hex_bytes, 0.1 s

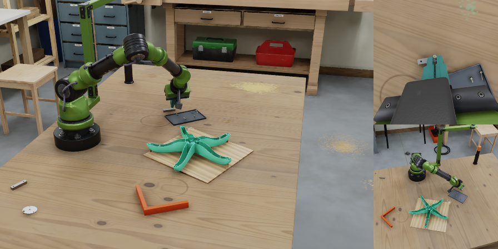R -58 768 1792, -16 80 58, 97 0 26, 6. Camera 809, 0 44 90, 100 1 0

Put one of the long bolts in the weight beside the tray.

7E47FF824800800800FFF
